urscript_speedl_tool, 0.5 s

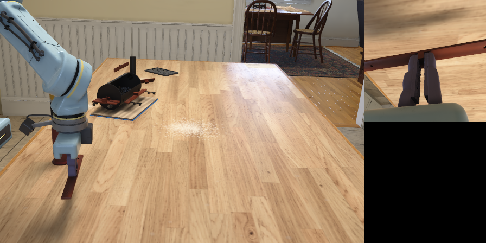R -215 394 789, 0 100 0, -10 0 100, 7. Base. Camera 488, 1 34 94, 100 -3 0

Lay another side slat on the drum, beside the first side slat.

speedl(in_tool([-0.023, 0.020, -0.045, 0.00, 0.00, 1.20]), a=5)
rq_move(239)
set_base([0.000, 0.000, 0.000])
